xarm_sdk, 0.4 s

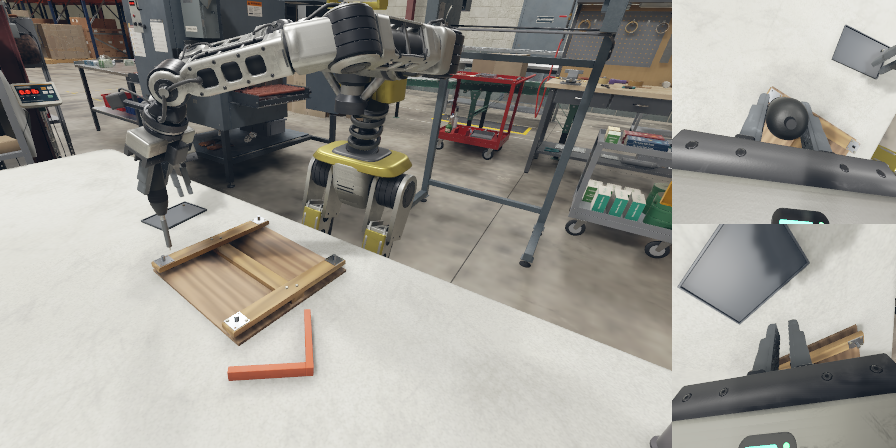R 376 -299 88, 0 30 -95, -93 34 10, 13. L 542 -120 212, 11 -43 -90, -97 -26 1, 36. Base. Camera 857 522 481, -73 -49 -48, -58 82 4
right.set_servo_cartesian([375.8, -299.1, 88.2, 173.7, 16.3, -111.8])
right.set_gripper_position(97)
left.set_servo_cartesian([542.1, -120.4, 211.8, 179.5, -26.1, -74.7])
left.set_gripper_position(276)
base.move(0.0, 0.0, 0.0)

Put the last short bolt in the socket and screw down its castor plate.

right.set_servo_cartesian([349.1, -363.9, 54.5, 178.4, 2.9, -118.6])
left.set_servo_cartesian([543.1, -120.0, 202.1, 179.8, -25.9, -74.9])
left.set_gripper_position(199)
base.move(-0.2, 0.0, 0.0)
